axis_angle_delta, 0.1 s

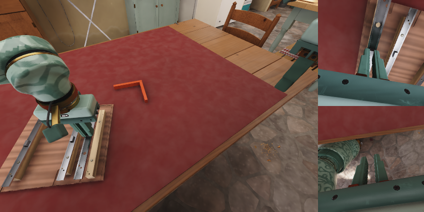R 401 -299 1017, 0 0 -100, 50 -87 0, 14. L 435 163 864, -1 0 -100, 3 100 0, 7. Base. Head -8 50. Camera 220 -10 1203, 64 -9 -77, -13 -99 0

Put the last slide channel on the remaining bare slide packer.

right position: 0.0 0.0 0.0
left position: 0.0 0.1 -0.1; gripper: 0.0
base: 0.0 0.0 0.0
head: 0.1 0.0
